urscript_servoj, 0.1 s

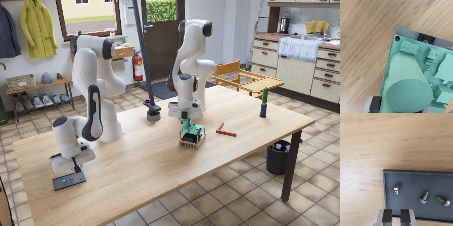R joints -16 20 -24 145 35 24 115, 369 -657 50, 2 11 -99, -11 -99 -11, 10. L joints 42 12 5 135 -2 33 -178, 406 -14 138, 0 0 -100, 72 69 0, 34. Camera 1548 -870 845, -76 50 -41, 56 83 -3
servoj([-0.2838, 0.3422, -0.4141, 2.5353, 0.6046, 0.4215, 2.0064]) # right
rq_move(224) # right
servoj([0.7387, 0.2146, 0.0834, 2.3633, -0.0376, 0.5694, -3.0998]) # left
rq_move(145) # left

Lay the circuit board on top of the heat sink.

servoj([-0.2845, 0.3422, -0.4135, 2.5350, 0.6058, 0.4218, 2.0055]) # right
rq_move(223) # right
servoj([0.7384, 0.2196, 0.0832, 2.3652, -0.0408, 0.5628, -3.0979]) # left
rq_move(255) # left
